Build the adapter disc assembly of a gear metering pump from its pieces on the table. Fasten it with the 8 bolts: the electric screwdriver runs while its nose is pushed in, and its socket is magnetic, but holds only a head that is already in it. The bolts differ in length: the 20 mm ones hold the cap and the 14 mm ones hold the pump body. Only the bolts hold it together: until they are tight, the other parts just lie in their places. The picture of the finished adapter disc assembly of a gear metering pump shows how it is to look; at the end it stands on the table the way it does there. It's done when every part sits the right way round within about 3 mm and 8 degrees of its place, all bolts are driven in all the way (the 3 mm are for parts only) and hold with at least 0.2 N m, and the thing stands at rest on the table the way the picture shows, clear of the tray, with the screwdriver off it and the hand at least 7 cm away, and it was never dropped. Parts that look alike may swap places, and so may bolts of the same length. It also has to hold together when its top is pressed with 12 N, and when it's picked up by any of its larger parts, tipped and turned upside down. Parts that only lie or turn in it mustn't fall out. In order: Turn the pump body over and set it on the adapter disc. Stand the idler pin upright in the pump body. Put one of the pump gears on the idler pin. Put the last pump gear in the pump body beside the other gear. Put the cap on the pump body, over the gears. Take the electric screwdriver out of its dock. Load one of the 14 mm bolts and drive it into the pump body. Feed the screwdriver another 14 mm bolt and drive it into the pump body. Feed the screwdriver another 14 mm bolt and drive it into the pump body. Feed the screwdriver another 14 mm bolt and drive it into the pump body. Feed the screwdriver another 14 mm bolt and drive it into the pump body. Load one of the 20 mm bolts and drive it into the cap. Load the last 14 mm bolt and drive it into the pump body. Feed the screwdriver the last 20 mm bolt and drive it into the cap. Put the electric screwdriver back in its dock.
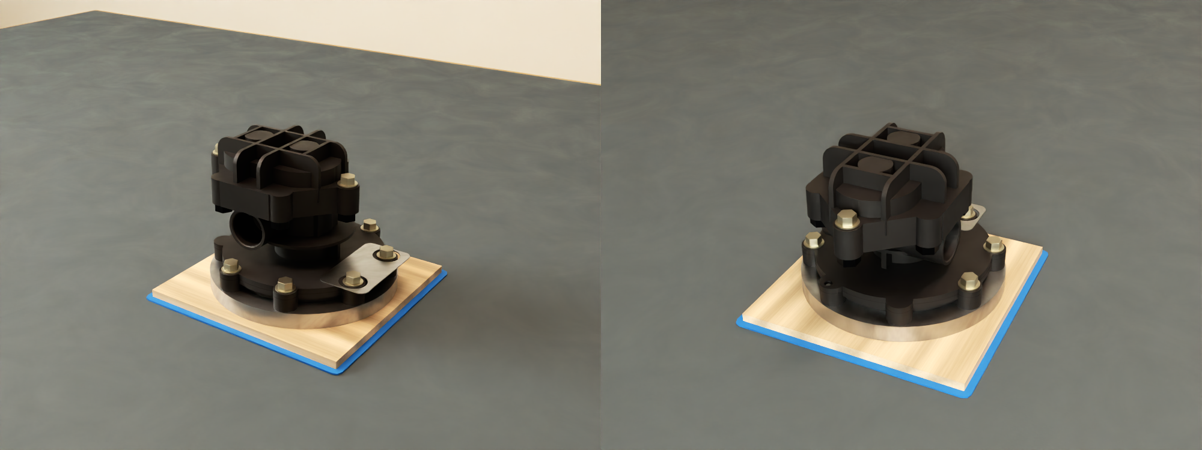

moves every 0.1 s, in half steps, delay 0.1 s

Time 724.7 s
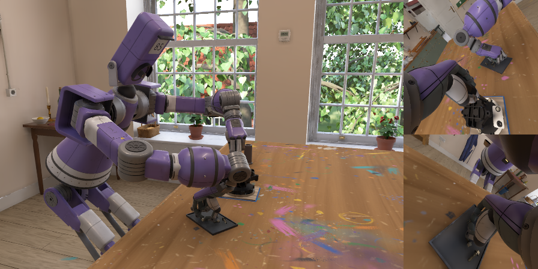C513 R503622479500600500420500560000t518537605i519557607m507544564r490542557e455565458 L531584524503600500484501599021t514471624i524438624m508433625r490457556e517552620

Lt503470488
R500498500 L499494502
R502488501500502500500e500486494 L501478504500498500500
R502476501500508500500 L502456507500496500500t502469487i499508498m500522490
R504478499500520500500t500499500i500500499m500500504r500499504e493482489 L505432510501494498500t501468487i498509498
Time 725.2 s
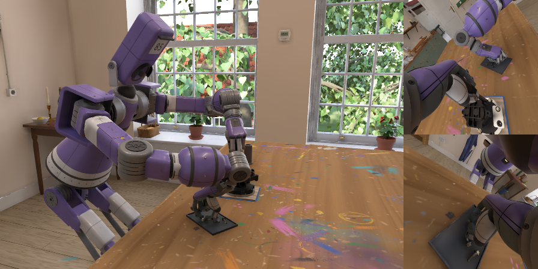C513 R503622479500600500420500560000t518537605i518559608m507544564r490542557e455564458 L531582524502600500484501599021t516471624i524437625m505434625r490457556e517551620

R507488498500530500500t500499501m500500506r500499505 L508414513501490498500m501522489
R509492499500536500500m500499507r500498506 L510406516503488499500i498510497r500499500
R510492501500536500500m499500507r500499506 L510406516503488499500t499469487i499509497m501521490e499446497
R509492499501536498500 L511414523501484498500t499470488i499507497m499518492
R508492501501538498500 L513432530500478500500t499472489i499506498m499517492
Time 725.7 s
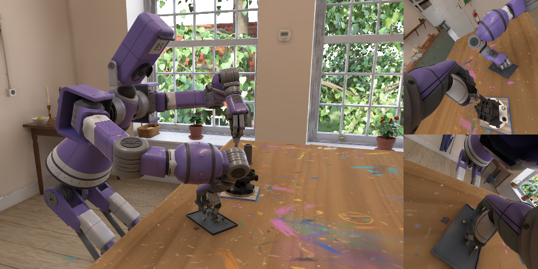C513 R505618479500600500439500579000t518536606i518559607m507543571r490540563e453561455 L533560528503600501475500597020t517471624i524437625m506434625r490457556e518539620

R508494502500538500500i500499500 L520462542500472500500t498473490m501520491
R510492501500536500500 L526484550501468498500
R510492501501536498500 L525496552503464497500t499472489
R510492501501538498500 L526498555503462497500i499505499m498519492e487488540
R508492501502536501500 L525498552501464498500t500473490i499504499m498517493
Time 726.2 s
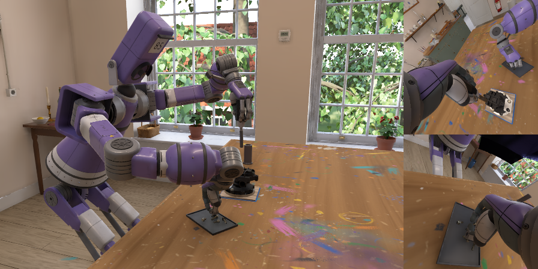C513 R508615479500600499470501595000t518536606i518559608m506543574r490540566e447562452 L539550540504600502450500586021t515472625i525438625m508434625r490456556e515534627

R506494500502532501500 L525498552501466498500m498518492
R506496500500526500500 L523500552501466498500t500474491i499504499m499519491
R504496499500518500500 L520498549501468496500t500475491i499503499
L517496539501474496500
R500500500501502498500 L513496525501482498500
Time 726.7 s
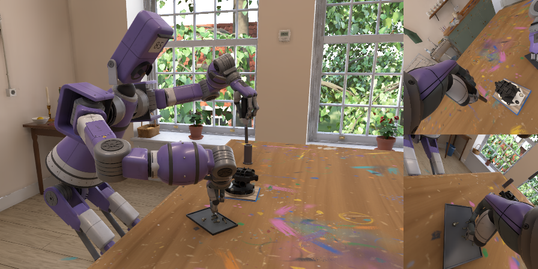C513 R510614479500600500497500600000t518536606i518559607m506543574r490540566e442562449 L545550554505600504424501565021t515471625i525437625m506434625r490456556e512533636

L508498513i499504499
R498500499500500500500 L503498503502498501500t500473490m499520490
L500498500i499505499
hold
hold
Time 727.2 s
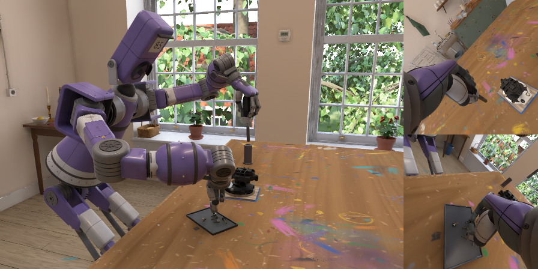C513 R510614479500600500498500600000t518536606i518559607m506543574r490540566e442562449 L547550558505600505419501559021t515471624i525437625m506434625r490456556e511533637

hold
Li499504499
Lt500474491m499519491
hold
Lt500475491
hold
Li499504499
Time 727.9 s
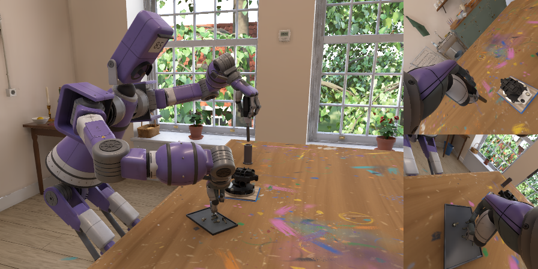C513 R510614479500600500498500600000t518536606i518559607m506543574r490540566e442562449 L547550558505600505419501559021t515471625i525437625m505434625r490456556e511532637

Lt500474491m501520491
Lm501520490
hold
Lm499519491
Lt500474491m498518492
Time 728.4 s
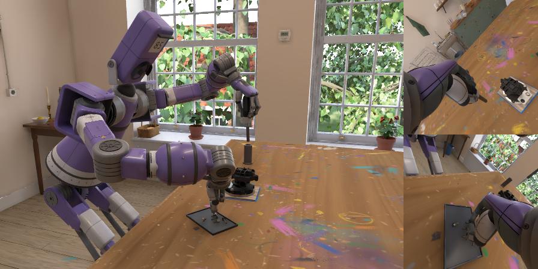C513 R510614479500600500498500600000t518536606i518559607m506543574r490540566e442562449 L547550558505600505419501559021t515472625i525438625m507434625r490456556e511532637

Li499503499
Lt500475491m499519491
hold
Lt499475491i499504499m501520490
Lt500473490i499505498
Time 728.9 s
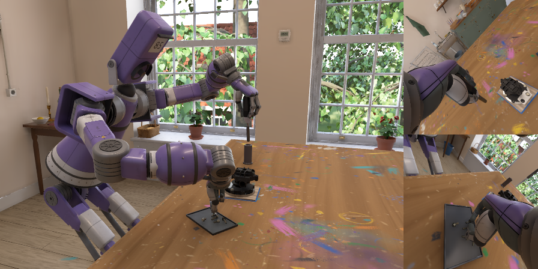C513 R510614479500600500498500600000t518536606i518559607m506543574r490540566e442562449 L547550558505600505419501559021t515471625i524437625m505434625r490456556e511533637

hold
Lm498519491
Lt500472490m497521490
Lt501471489m497521489
Lm498522489
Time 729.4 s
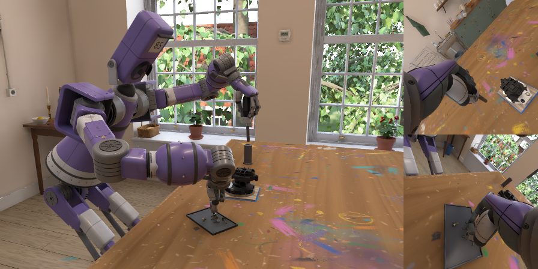C513 R510614479500600500498500600000t518536606i518559607m506543574r490540566e442562449 L547550558505600505419501559021t515471625i524437625m506434625r490456556e511532637

Li499506499
Lt500469488m500522489
Li499507498
Lt500470488
Lt499472489i499506498
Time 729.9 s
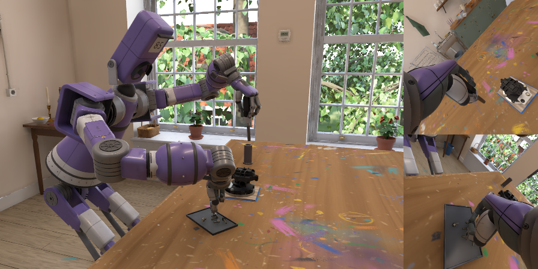C513 R510614479500600500498500600000t518536606i518559607m506543574r490540566e442562449 L547550558505600505419501559019t516470624i524438625m500435624r490456556e511532637

Lt498473489
Lt497473489i499504499
hold
Lt496474490
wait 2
Lt496475490m506520490
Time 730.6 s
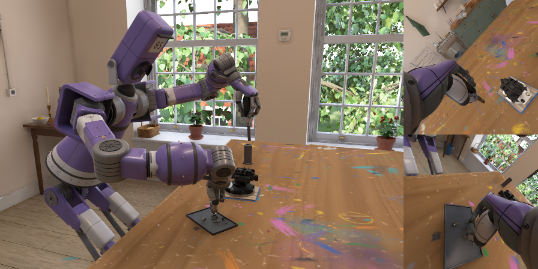C513 R510614479500600500498500600000t518536606i518559607m506543574r490540566e442562449 L547550558505600505419501559019t516470624i524438625m500435624r490457555e511533637

Lt495475490
Lt495476491i499503499m504518492
Lt499475491m499517493
Lt503474491i499501499m498517493
Lm499520490
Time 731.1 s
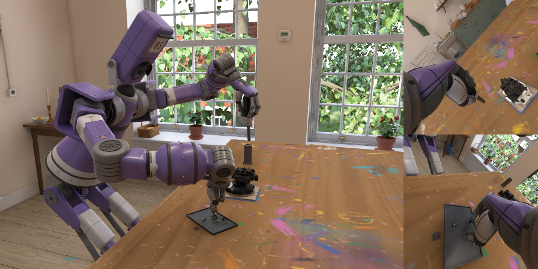C513 R510614479500600500498500600000t518536606i518559607m506543574r490540566e442562449 L547550558505600505419501559021t510472624i524439625m507433625r490456556e511533637

Li499502499m499521490
Lt504471489i499504499m498522489
Lt505469488i499505499m497523489
hold
hold
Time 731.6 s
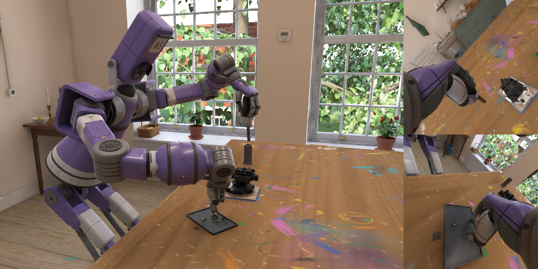C513 R510614479500600500498500600000t518536606i518559607m506543574r490540566e442562449 L547550558505600505419501559021t512472624i524438625m508433625r490456556e511533637

Lt504470489
R500502500500496500500 Li499504499m497522489
R498502499500490500500 Lt504471489
R496504499500482500500
R494506500500472500500 Lt503472490
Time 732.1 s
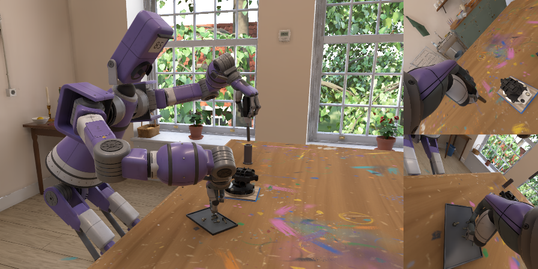C513 R510614479500600500495500600000t518536606i518559607m506543574r490540566e442562449 L547550558505600505419501559021t514471624i524438625m507434625r490456556e511533637

R494506500500466500500
R492506499500464500500
R491506501500464500500
R491506501498466499500 Li499504499
R494506500498464499500
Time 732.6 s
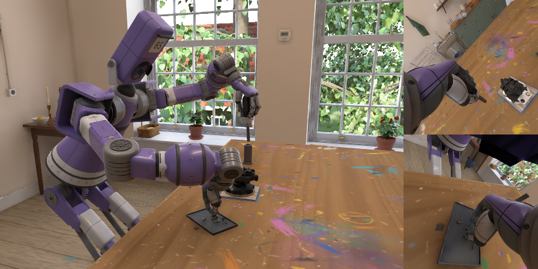C513 R508616479501600501465499594000t518536606i518559607m506543574r490540566e448562453 L547550558505600505419501559021t515472625i524438625m507434625r490456556e511532637

R494506500499464502500
R491506501499464502500 Lm498521490
R491506501500464500500e518492510 Lt501473490
R492506499500464500500
R492506499500464500500
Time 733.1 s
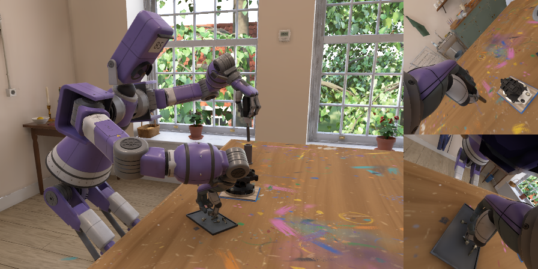C513 R506618479500600500436500577000t518536606i518559607m506543574r490540566e453562456 L547550558505600505419501559021t516472625i524437625m506434625r490456556e511533637

R493506502500466500500e514488509
R493506502498470499500
R496506501498478499500
R496512499500488500500
R498514499500496500500
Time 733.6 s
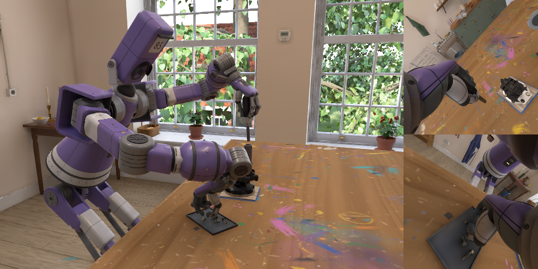C513 R504619479501600500416501555000t518536606i518559607m506543574r490540566e456560458 L547550558505600505419501559021t516472625i524437625m506435625r490456556e511533637

R500516500 Lt500472490
R500512500
R498506499
R497502497 Lt499473490
R496502494i500500501
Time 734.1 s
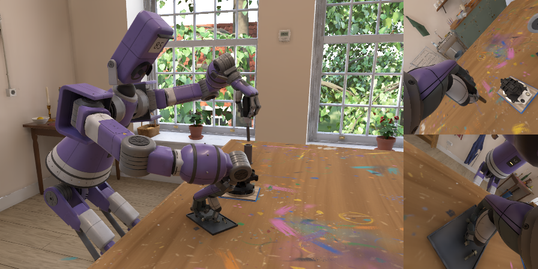C513 R504622479501600500415501553000t518536606i518558607m506543574r490540566e456562459 L547550558505600505419501559021t516472625i524437625m506434625r490456556e511533637

hold
R499502497i500500501
hold
Lm500521489
hold
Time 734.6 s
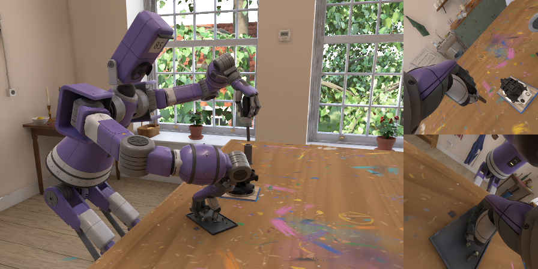C513 R503622478501600500415501553000t518536606i519558608m506543574r490540566e456562458 L547550558505600505419501559021t516472625i524437625m506434625r490456556e511533637

Li500504499
Li500503499m497518491
hold
Lt501473490i499502499m497520490
R500502500t500501500i500498501 Lt501473490i499503499m498522489
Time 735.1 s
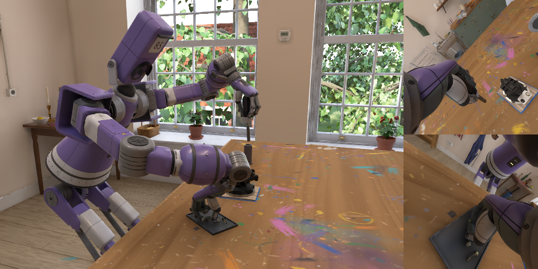C513 R503622478501600500415501553000t518536606i519558608m506543574r490540566e456562458 L547550558505600505419501559021t515471624i525437625m507434625r490456556e511533637

Rt500501499i500499499 Lt501472489i499504499
Rt500503498i500496498m500500498r500500498 Lt502470489
Rt501506497i501494497m500500497r500500497 Lt502470488i499505499m499523488
R500500500i501495498m500500497 Lt501469488
Rm500500497r500500497 Lt500470488i499506498
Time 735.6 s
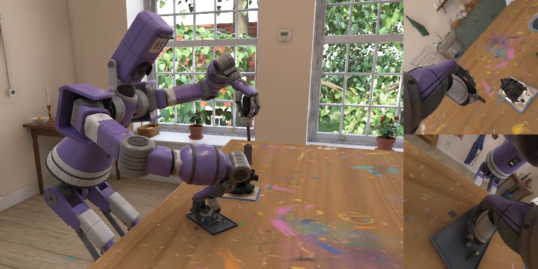C513 R503623478501600500415501553000t518539605i519555606m506543571r490540563e456562458 L547550558505600505419501559019t517470624i524437625m500435624r490456556e511533637

Rm500500497r500500497 Lt497472489
Ri501496499m500500497 Lt495473489
R500502500m500500497r500501497 Li499504499
Rt500504499i501495498m500500497 Lt494473489
Rm500500497r500501497 Lt494474489m507522488
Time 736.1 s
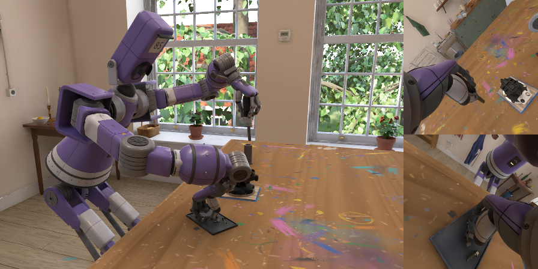C513 R503623478501600500415501553000t518540605i520555607m506544567r490541559e456562458 L547550558505600505419501559017t518469624i524438625m498436623r490456556e511533637

Rm500500497 Lt493474489
Rm500501498r500501498 Li499503499m507521489
hold
Rm500501499r500501499 Lt494474490m505519491
Rr500501499e492560518 Lt499473490i499502499m497518492
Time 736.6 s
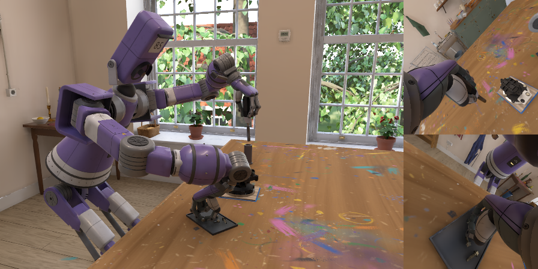C513 R503622478501600500415501553000t518540605i520555607m506544563r490542556e456562459 L547550558505600505419501559021t510472624i524439625m510434624r490456556e511533637

Lt504473491m496517493
Rt500505498i500495497 Lt505473491i500501500m498522490
Lt506471490i499502500m499523489
Lt505470489i499503499
Rt501504498 Lt504470489i499504499
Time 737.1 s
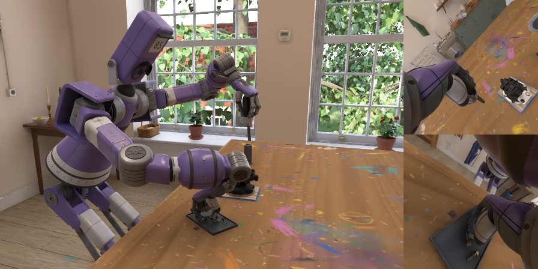C513 R503622478501600500415501553000t517540605i519554607m506545563r490543555e455569461 L547550558505600505419501559021t511471624i524438625m508433625r490456556e511532637

Lt505471489m496519491
Lt506472490i499502500m495519492
Lm495520491
Lt504473490i499503499m497522489
R500500500
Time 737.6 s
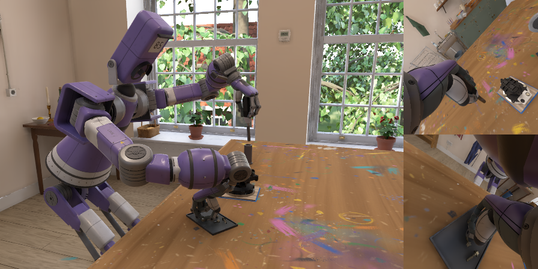C513 R503622478501600500415501553000t517540605i519554607m506545563r490543555e455569461 L547550558505600505419501559021t515471625i524437626m506433625r490456556e511532637

R500488500500502500500 L501498496494498504500t501474490i500505498
R502476501500506500500e503476490 L501498492487496508500t501472489m500522489
R506476506500516500500 L502498486481494513500t501471489i499506499
R507484511500528500500e496484488 L504498482475494519500t501469488i499506499m499523489
R506492513502534501500 L506498481474492523500
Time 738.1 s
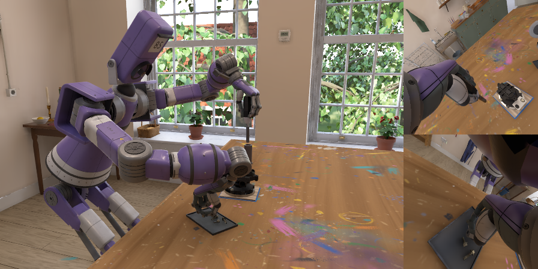C513 R504618479501600500420501560000t518540605i519554607m506545563r490543555e455566459 L547550555497600494417501556021t515471625i524437625m509434624r490456556e511534638

R507490511502536501500t501504499 L506498481474492523500t501471488i499505498m496519491
R507490511500538500500 L505498478472492522500t502473490i499503499
R507492511500538500500 L504500480472492520500t502474491i499502499m497518492
R506492513500538500500 L504500482474492523500i499504499m499522489
R506492513500536500500 L504500482474492523500t501473490
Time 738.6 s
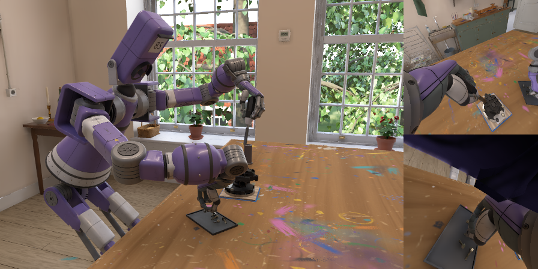C513 R506616482500600500446500584000t518540606i519554607m506545563r490543555e451566456 L548550549478592469414496550021t516471624i524436625m506433625r490456556e512539638

R507490511501536498500 L506502483474494523500i499505499
R507490511501536498500i501494497 L504504482476494522500
R507490511502538501500 L499512483484496516500
R509492511502538501500e480496485 L494518485494498506500e499508502
R509492511500538500500 L494514492
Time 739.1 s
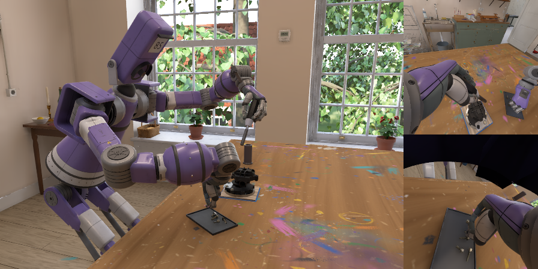C513 R508613486500600500478500598000t518540606i519554607m506545563r490543555e446567453 L548552543464579451413490547021t516471625i524437625m507434625r490456556e512545638

R508490515501536498500 L497504497t501473490
R506490515501536498500 Li499504499
R506492513500536500500 Lt501474490
R509492511500536500500
R508490513500538500500
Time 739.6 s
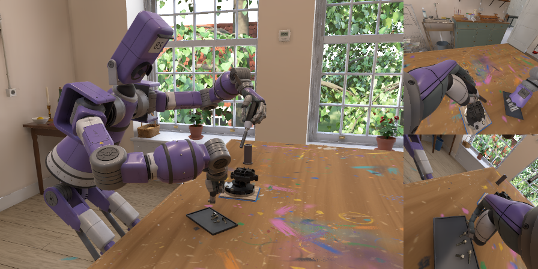C513 R510611489500600500513500599000t518540606i519554607m506545563r490543555e440567449 L547553542464579450412490547021t516471624i524437625m507434625r490456556e511545639

R508488513501538498500 Lt501473490
R508488513503536499500
R509490511502536501500 Lm498522489
R509490511502536501500 Li500504499
R509490511503536499500
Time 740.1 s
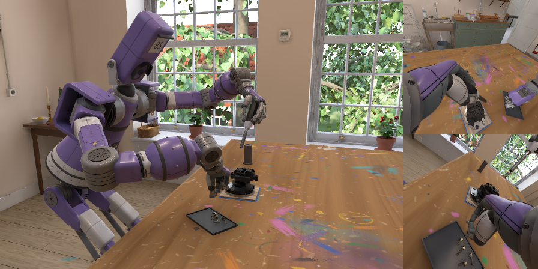C513 R513608493500600500546500589000t518540606i519554607m506545563r490543555e435567447 L547553542464579450412490547021t516471624i524437625m508434625r490456556e511545639

R509490511505538497500e484492491 Lm497521490
R509490511507536498500 Li499503499m497520490
R507490511507536498500 Lt501474491m497521490
R505492510509536499500 Lm497522489
R505492510511536499500 Lt501473490
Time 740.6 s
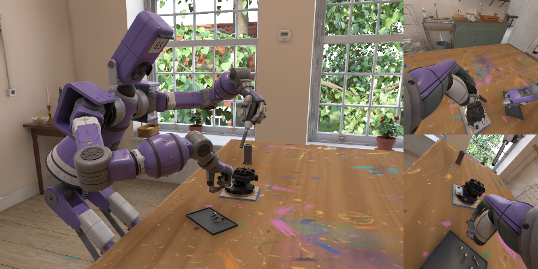C513 R515605496502600506573495568000t518540606i519554607m506545563r490543555e431565445 L547553542464579450412490547021t516471625i525437625m508434625r490456556e511545639

R505492510511534499500 Li499504499
R507492511511534497500 Lt501472490i499505499m501522489
R507492511511534497500 Lt500470488i499506498m502522488
R506492508511536497500 Lm501523488
R506494508513536498500 Lt500471488m499521489
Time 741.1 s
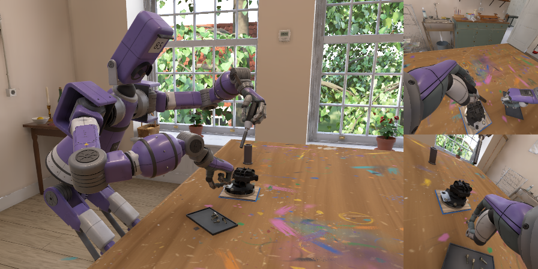C513 R517603499507599515591488540000t518540606i519554607m506545563r490543555e428567444 L547553542464579450412490547020t516471624i525437625m507434624r490456556e511545639

R505494510514534496500 Li499504499m500523488
R507492511513534498500 Lt498471488i499504499
R508492509515534499500 Lt498470487m502522489
R508492509517532499500t500504498 Lt499469488m496521490
R507494511517532499500 Lt502471489i499504499m497521490
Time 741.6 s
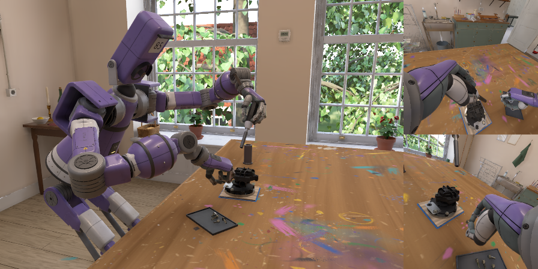C513 R519601502515596525598483506000t518540606i519554607m506545563r490543555e427570445 L547553542464579450412490547020t514470624i525438625m504433624r490456556e511545639

R506492513519532500500 Lt501473489m503523488
R507492511521532501500e506512508 Lt500474490m502522489
R507490511521530501500 Lt500474490i499503499m500520491
R507490511523528501500 Lt500474491
R507492511523528501500 Lm502523489
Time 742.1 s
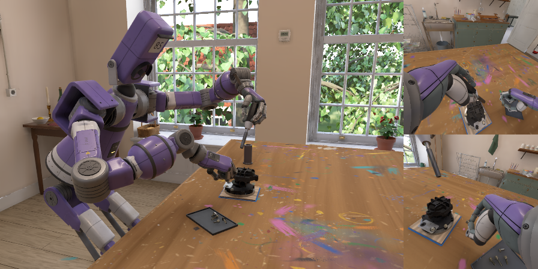C513 R522598505524590537596485475000t518540606i519554607m506545563r490543555e428575448 L547553542464579450412490547020t515470624i525437625m503433624r490456556e511545639

R509490511523528501500 Lt499474490m501523488
R508490513525526502500 Lm500522489
R506492513525526500500i501494496 Lt500474490m499521490
R508490515527524496500 Lt500472489i499504499m501524488
R510486520528520492500 Lt501471489i499505499
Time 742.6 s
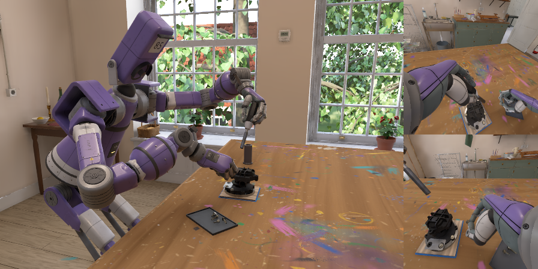C513 R524595509534580550586495449000t518540606i519554607m506545563r490543555e430581452 L547553542464579450412490547020t515470624i525437625m504433624r490456556e511545639

R514486521529512488500 Lt500471488
R515484524531506483500 Lt498472488m507523487
R515484524532504481500 Lt497473489i499502499m507523488
R513484523530502478500e482530517 Lt496474490m506521490
R513484523530500478500 Lt496475490i499501500m505520491
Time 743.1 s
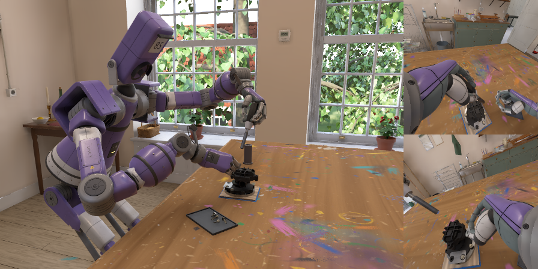C513 R529590516548557566581500441000t518540606i519554607m506545563r490543555e428589457 L547553542464579450412490547017t517469624i524440625m500435624r490456556e511545639

R515486524531500476500 Lt495476490
R515484524531500476500 Lt496477491i499500500m502519491
R515486526530500478500 Lt499479492i499498500m500519492
R515486526530500478500 Lt502479493i499497500m499518493
R515488524528500480500 Lt503478493i500501500m499521491
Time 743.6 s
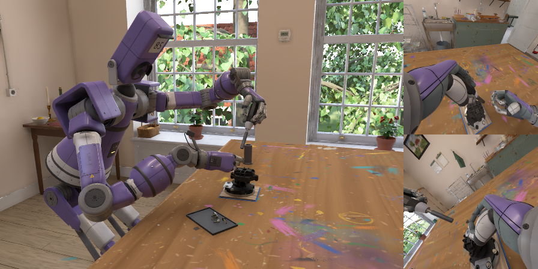C513 R533585523557525578581500442000t518540606i519554607m506545563r490543555e424599465 L547553542464579450412490547021t511470624i524438625m507432625r490456556e511545639

R511484518518502485500 Lt503475491i499503499m498524489
R505478510511502493500 Lt504472490i499505499m498525488
R501484504505500497500 Lm499524488
Lt503471489m502524488
Lt500472489
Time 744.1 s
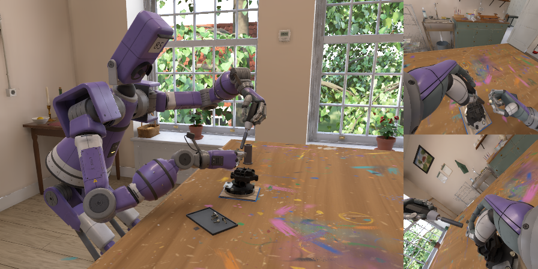C513 R535580526559510580581500441000t518540606i519554607m506545563r490543555e424605473 L547553542464579450412490547020t515470624i524438625m505433625r490456556e511545639

Lt501472490m497519491
Lt502473490i500501499m494517492
Lt504475491
Lt504476492i500501500m498519491
Lt503473490i499504499m499524488
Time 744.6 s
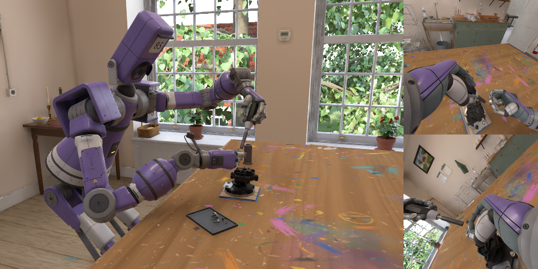C513 R535580526559510580581500441000t518540606i519554607m506545563r490543555e424605473 L547553542464579450412490547021t514471624i524437625m506433625r490456556e511545639

Lt503470488i499507498m499525487
hold
Li499505499m495521490
Li498503499
Lt503471489m496522489
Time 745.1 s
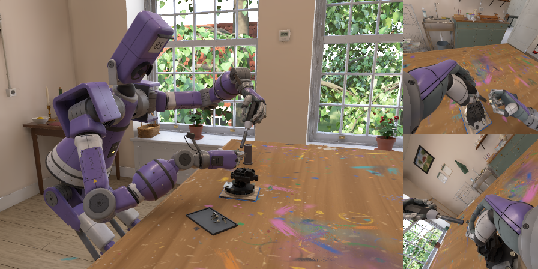C513 R535580526559510580581500441000t518540606i519554607m506545563r490543555e424605473 L547553542464579450412490547020t515471624i525438625m508433625r490456556e511545639

Lt502473490m499524488
Lt502472489i499506498
Lt502471488m498525487
hold
Lt501470488i499507498
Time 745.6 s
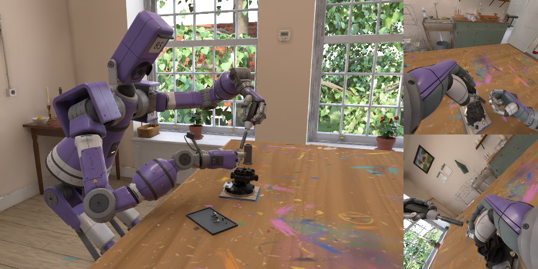C513 R535580526559510580581500441000t518540606i519554607m506545563r490543555e424605473 L547553542464579450412490547018t517469624i524438625m500435624r490456556e511545639

Lt497470487m507523488
Lt495470487m506523487
hold
Lt494472488i499504499m504521489
Lt495473489i498502500m499521490
